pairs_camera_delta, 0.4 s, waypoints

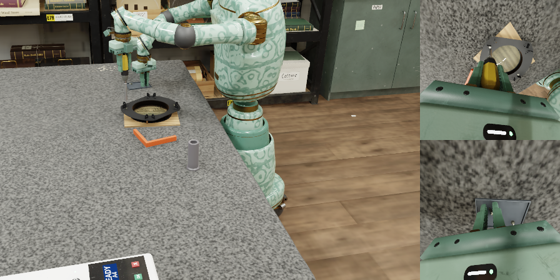R -324 -278 2527, -4 88 47, -77 28 -57, 12. L -356 -301 2123, -4 88 47, 72 -30 62, 29. Base. Camera 975, 4 -88 -47

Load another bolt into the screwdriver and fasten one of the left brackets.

R: position x=+0 y=+0 z=+0 grip=-12 | L: position x=+0 y=-1 z=+0 grip=-10
